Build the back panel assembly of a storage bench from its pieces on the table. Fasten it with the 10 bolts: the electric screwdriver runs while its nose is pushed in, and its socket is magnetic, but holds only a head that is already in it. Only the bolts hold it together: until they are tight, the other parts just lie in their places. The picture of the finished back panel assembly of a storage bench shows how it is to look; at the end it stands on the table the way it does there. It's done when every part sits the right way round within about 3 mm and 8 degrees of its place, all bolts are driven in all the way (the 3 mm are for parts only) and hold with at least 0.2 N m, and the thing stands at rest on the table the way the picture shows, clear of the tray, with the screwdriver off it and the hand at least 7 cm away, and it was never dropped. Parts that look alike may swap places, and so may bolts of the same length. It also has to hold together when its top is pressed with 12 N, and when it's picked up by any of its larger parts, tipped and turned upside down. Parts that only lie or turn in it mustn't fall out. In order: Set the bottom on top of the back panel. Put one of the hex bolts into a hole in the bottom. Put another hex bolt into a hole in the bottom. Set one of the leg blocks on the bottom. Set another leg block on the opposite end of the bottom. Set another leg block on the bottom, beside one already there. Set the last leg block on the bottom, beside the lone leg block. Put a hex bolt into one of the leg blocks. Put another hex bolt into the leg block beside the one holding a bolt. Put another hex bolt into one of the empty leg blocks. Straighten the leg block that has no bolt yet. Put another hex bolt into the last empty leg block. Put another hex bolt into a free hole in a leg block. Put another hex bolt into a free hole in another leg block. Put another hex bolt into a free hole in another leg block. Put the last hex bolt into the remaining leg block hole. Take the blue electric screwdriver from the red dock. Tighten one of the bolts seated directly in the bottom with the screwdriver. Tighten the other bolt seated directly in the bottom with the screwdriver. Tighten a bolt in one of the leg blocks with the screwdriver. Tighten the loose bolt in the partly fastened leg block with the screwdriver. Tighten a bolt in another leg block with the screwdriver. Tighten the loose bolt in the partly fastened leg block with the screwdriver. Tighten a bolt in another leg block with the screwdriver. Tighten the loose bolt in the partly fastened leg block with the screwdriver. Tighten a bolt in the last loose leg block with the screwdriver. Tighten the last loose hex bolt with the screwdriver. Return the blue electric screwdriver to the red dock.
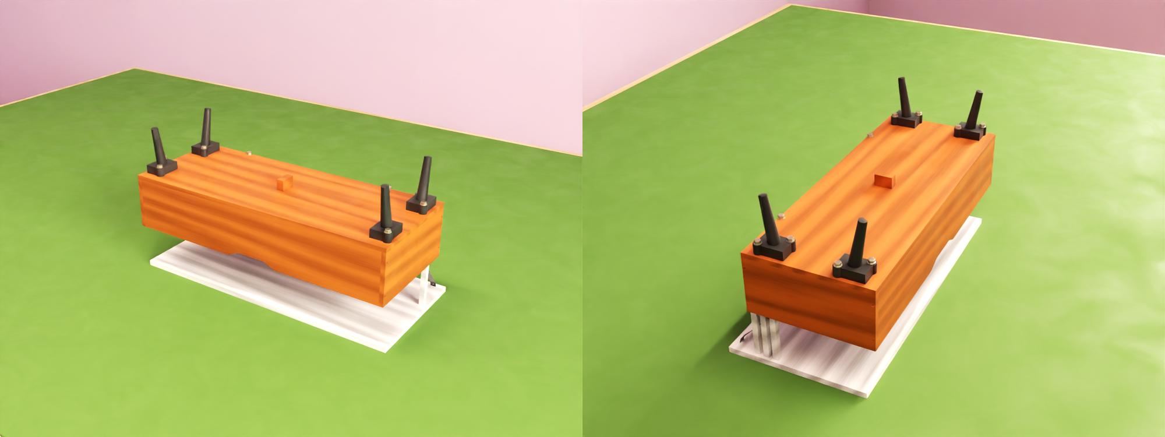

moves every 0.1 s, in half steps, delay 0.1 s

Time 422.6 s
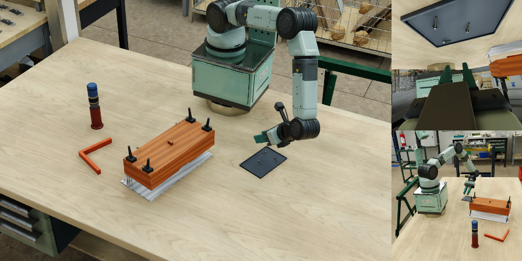C537 R556791627447562558426500433028e579687638

R502506501501464504500
R502506499501462504500
R504506499503460505500
R504506499503462503500
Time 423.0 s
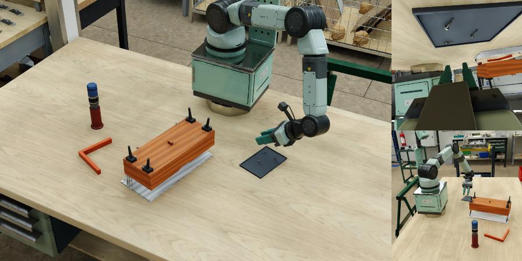C537 R557792627431559542447500415028e587688644

R504508501501462502500
R504508499501462504500
R504506499501462504500e539502545
R504506499499462502500
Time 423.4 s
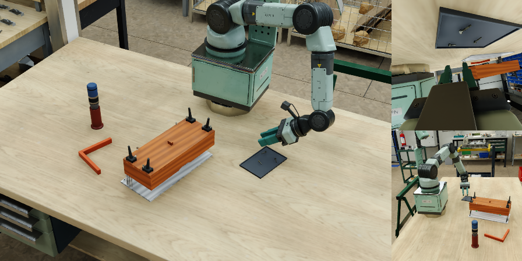C537 R558794627420557522474500404028e594689651

R504508499499462502500
R505508497499462502500
R505506497499462502500
R507506498499462502500
